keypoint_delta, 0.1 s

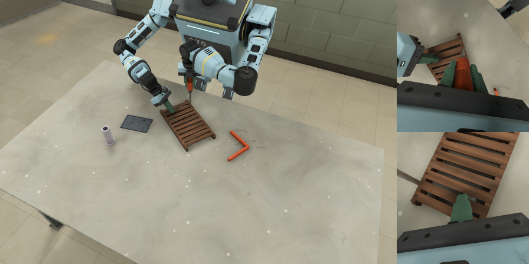R -141 1077 1065, 55 79 -27, -44 0 -90, 0. L -43 945 1121, -1 100 0, 100 1 -2, 29. Base. Camera 1118, 0 76 65, 100 0 0

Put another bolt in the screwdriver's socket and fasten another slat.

R500504500502500506498500498 L499504500471499502530499500
